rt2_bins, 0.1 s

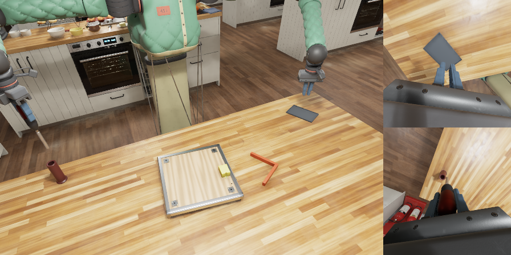R 543 -689 366, 0 1 -100, 76 64 0, 32. L 604 548 149, 0 1 -100, -49 -87 -1, 12. Base. Camera 1390 -357 821, -74 24 -63, 36 93 -7

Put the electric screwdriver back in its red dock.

0 125 123 113 128 130 118 254 128 128 128 128 128 128 228 128 128 128
